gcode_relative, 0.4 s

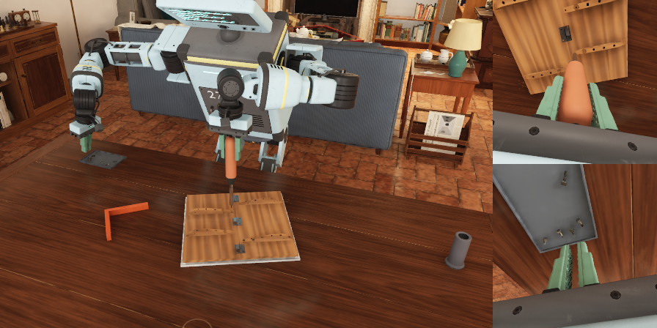R 366 -500 48, -1 -20 -98, 100 -10 1, 9. L 516 156 220, 0 0 -100, 0 -100 0, 32. Base. Camera 1484 552 784, -82 -29 -50, -34 94 1

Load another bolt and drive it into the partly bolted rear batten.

T1 G91 G1 X0.0 Y0.0 Z0.0 A0.0 B0.0 C0.0 S9.6
T2 G91 G1 X-0.7 Y1.0 Z-5.7 A0.0 B0.0 C0.0 S0.4
